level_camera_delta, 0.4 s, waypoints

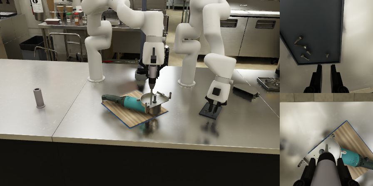R 72 412 951, 0 98 -19, -100 1 6, 38. L 415 620 974, -19 95 -24, 79 0 -61, 15. Camera 674, 1 48 88, 100 -3 0

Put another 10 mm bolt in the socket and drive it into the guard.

R500508501500500500462
